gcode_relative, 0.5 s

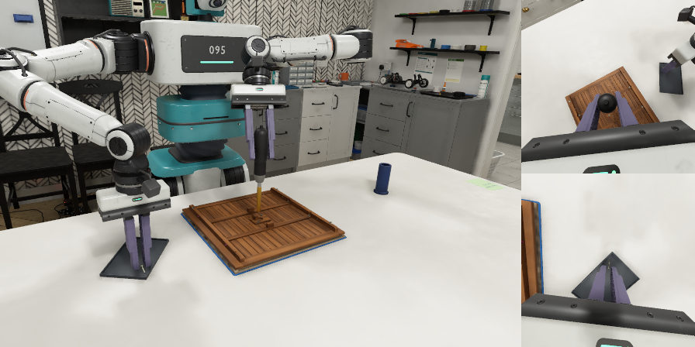R 442 -311 17, 0 0 -100, 3 -100 0, 12. L 423 -12 205, 46 -17 -87, -35 -94 0, 34. Base. Camera 1107 -431 457, -80 49 -35, 51 86 3

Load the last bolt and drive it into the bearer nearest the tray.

T1 G91 G1 X0.1 Y0.3 Z-2.8 A0.0 B0.1 C0.0 S0.1
T2 G91 G1 X0.0 Y0.0 Z0.0 A0.0 B0.0 C0.0 S0.4
